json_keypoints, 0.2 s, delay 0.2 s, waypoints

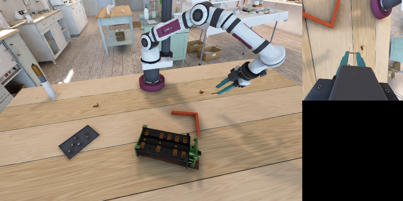R 293 284 124, -47 -22 -86, -88 14 45, 24. Camera 762 -117 539, -74 10 -66, 17 98 -4
{"arm": {"points": [348.9, 310.5, 226.2, 312.0, 280.7, 113.8, 273.4, 286.7, 133.4]}}

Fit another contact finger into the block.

{"arm": {"points": [400.6, 248.3, 250.5, 372.3, 221.8, 135.3, 342.3, 206.2, 152.5]}}
